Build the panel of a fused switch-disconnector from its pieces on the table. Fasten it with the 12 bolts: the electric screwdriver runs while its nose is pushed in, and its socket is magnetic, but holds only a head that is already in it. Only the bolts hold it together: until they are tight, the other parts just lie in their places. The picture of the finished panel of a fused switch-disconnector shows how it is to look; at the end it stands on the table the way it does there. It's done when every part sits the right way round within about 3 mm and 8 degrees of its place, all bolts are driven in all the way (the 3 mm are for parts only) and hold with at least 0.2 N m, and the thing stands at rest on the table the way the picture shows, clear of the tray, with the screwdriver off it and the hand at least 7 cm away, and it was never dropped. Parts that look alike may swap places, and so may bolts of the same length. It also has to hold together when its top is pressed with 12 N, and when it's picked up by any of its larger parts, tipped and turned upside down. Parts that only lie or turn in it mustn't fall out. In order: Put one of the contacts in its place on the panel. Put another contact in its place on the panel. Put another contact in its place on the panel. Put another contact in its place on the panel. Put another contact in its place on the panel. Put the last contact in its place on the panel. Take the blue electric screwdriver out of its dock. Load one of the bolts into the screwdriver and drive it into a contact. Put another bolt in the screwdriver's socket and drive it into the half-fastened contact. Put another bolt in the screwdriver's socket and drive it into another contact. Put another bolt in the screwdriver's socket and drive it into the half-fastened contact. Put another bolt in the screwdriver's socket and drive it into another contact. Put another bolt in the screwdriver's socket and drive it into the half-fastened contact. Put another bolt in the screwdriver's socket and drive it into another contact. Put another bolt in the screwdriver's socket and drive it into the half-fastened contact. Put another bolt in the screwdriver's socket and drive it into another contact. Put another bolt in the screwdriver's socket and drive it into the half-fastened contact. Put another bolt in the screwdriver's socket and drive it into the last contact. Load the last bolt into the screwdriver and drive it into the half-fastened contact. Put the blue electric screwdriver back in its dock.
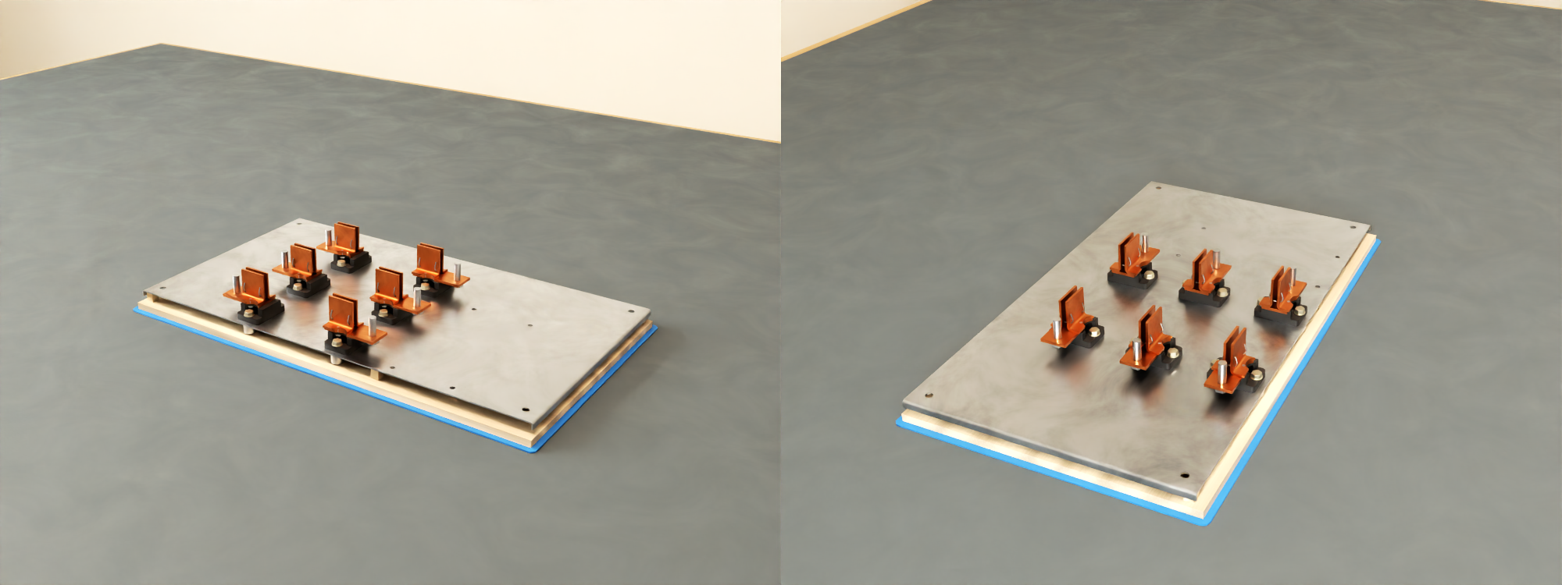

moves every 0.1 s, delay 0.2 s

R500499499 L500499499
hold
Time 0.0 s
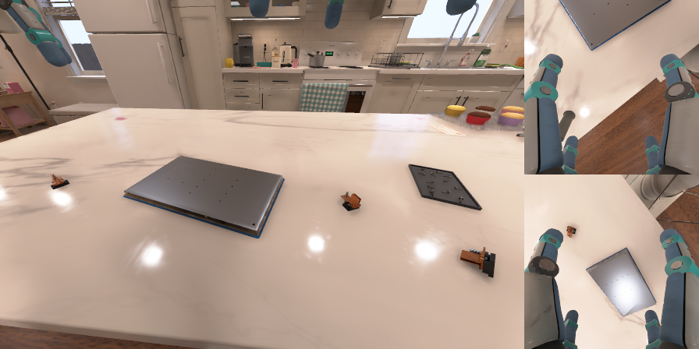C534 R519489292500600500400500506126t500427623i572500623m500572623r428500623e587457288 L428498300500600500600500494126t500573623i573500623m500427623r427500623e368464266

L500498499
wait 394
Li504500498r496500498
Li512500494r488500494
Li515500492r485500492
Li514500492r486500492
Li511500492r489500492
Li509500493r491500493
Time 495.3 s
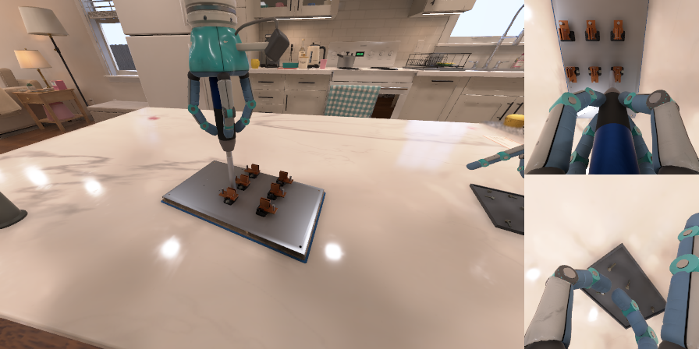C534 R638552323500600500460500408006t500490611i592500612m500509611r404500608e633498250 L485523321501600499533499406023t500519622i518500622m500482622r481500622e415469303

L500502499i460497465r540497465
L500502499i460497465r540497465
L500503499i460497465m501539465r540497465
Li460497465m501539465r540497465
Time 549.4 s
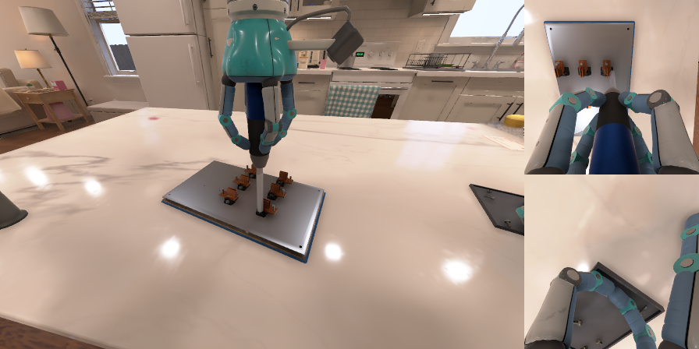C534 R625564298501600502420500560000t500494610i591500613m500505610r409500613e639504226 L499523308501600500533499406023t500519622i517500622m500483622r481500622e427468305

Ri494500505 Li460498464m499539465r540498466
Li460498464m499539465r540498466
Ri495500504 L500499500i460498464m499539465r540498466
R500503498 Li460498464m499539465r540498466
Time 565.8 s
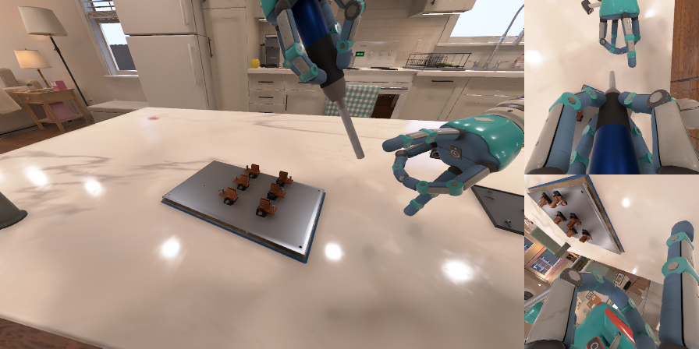C534 R552537302419557490513500401000t500495611i583500619m500505611r425500622e617526241 L523501314555582483556449435023t500519621i517500622m500483622r481500622e426474304

L506502487
L503502490
L501500493
L500499496
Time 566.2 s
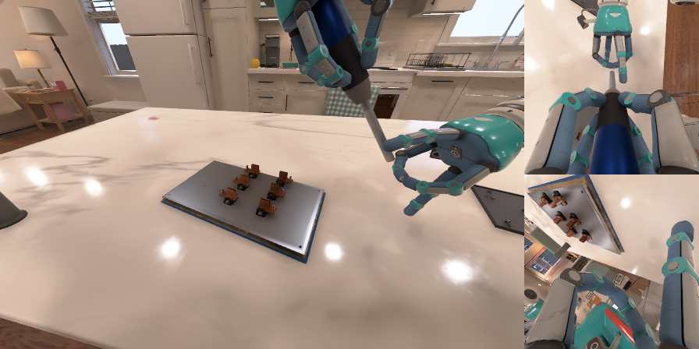C534 R552537302419557490513500401000t500495611i583500619m500505611r425500622e617526241 L527503309558579482555445437023t500519621i517500622m500483622r481500622e427476304

L500498498
hold
L500498499m500539466
hold
hold
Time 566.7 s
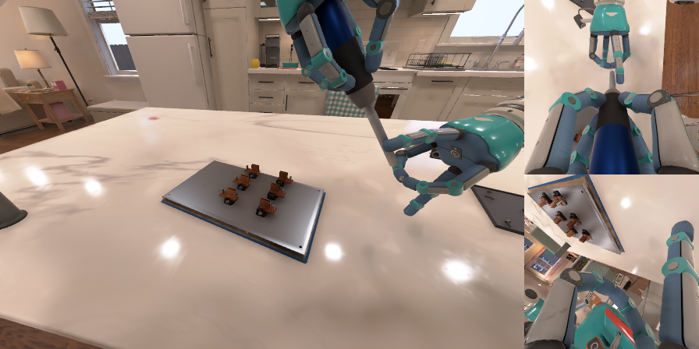C534 R552537302419557490513500401000t500495611i583500619m500505611r425500622e617526241 L527503309558579482555445437023t500519621i517500622m500483622r481500622e427476304

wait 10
Li461499467
Li461499467
Li461499467r539499468
Li461499467r539499468
Li461499467r539499468
Li461499467r539499468
Li461499467r539499468
Li461499467r539499468
Li461499467r539499468
Li461499467r539499468
Li461499467r539499468
Rt500503498 Li461499467r539499468
Li461499467r539499468
Li461499467r539499468
Li461499467r539499468
Li461499467r539499468
Li461499467r539499468
Li461499467r539499468
Li461499467r539499468
Li461499467r539499468
L501498499i461499467r539499468
L504502498502501499500i461499467r539499468
L507505498503503499500i461499467r539499468
L507506498502504499500i461499467r539499468
L506504499502503499500i461499467r539499468
L504503500503503499500i461499467r539499468
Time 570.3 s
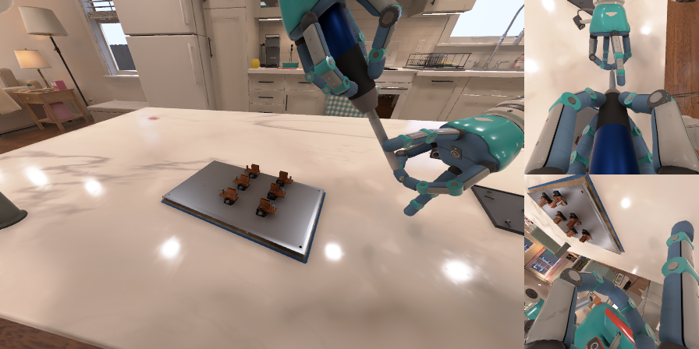C534 R552537302419557490513500401000t500495611i583500619m500505611r425500622e617526241 L529505308558579482553446434023t500519621i517500622m500483622r481500622e429478304

R500497499 L503501499503503499500i461499467r539499468
R500498499 L502500499503503500500i461499467r539499468
L501499499502503500500i461499467r539499468
L501499499i461499467r539499468
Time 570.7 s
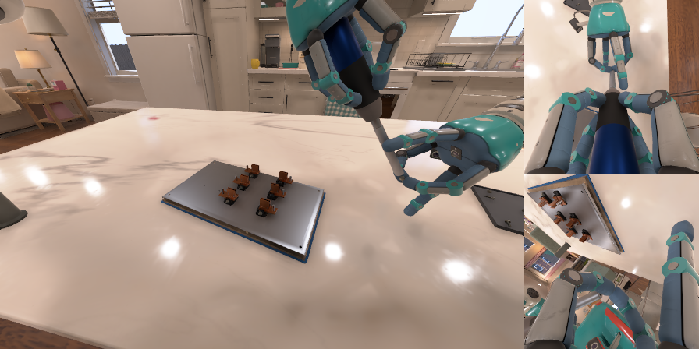C534 R552537302419557490513500401000t500495611i583500619m500505611r425500622e617526241 L531508309559579483549448430023t500519621i517500622m500483622r481500622e430478304

L501499499i461499467r539499468
R500497499 L501499499i461499467r539499468
L500498498i461499467r539499468
Li461499467r539499468
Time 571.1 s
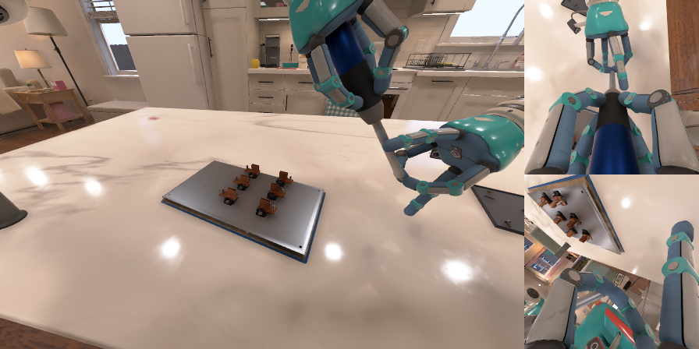C534 R552537302419557490513500401000t500495611i583500619m500505611r425500622e617526241 L531508309558579482547449428023t500519621i517500622m500483622r481500622e431479304

L500498498i461499467r539499468
L500498497i461499467r539499468
Li461499467r539499468
L500499498i461499467r539499468
